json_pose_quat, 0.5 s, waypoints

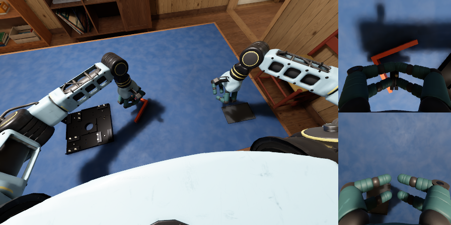R 383 -305 868, -2 21 -98, 99 11 0, 10, tips 19 -13 109, 19 13 109, -19 13 109, -19 -13 109. L 468 75 822, -10 -6 -99, -54 84 0, 0, tips 19 6 107, 19 -4 107, -19 -12 110, -19 11 109. Base. Camera 114 -15 1371, 43 -10 -90, -22 -97 0
{"right": {"position": [0.383, -0.305, 0.868], "rotation": [0.077, -0.665, -0.740, -0.070], "gripper": 0.010, "thumb": [0.019, -0.013, 0.109], "index": [0.019, 0.013, 0.109], "middle": [-0.019, 0.013, 0.109], "ring": [-0.019, -0.013, 0.109]}, "left": {"position": [0.468, 0.075, 0.822], "rotation": [0.056, 0.281, -0.958, 0.015], "gripper": 0.000, "thumb": [0.019, 0.006, 0.107], "index": [0.019, -0.004, 0.107], "middle": [-0.019, -0.012, 0.110], "ring": [-0.019, 0.011, 0.109]}, "base": [0.000, 0.000, 0.000]}

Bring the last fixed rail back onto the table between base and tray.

{"right": {"ring": [-0.019, -0.012, 0.109]}, "left": {"position": [0.445, 0.032, 0.821], "rotation": [0.060, -0.031, -0.998, -0.001], "thumb": [0.019, 0.001, 0.104], "index": [0.019, 0.004, 0.101], "middle": [-0.019, 0.001, 0.100], "ring": [-0.019, -0.001, 0.100]}}
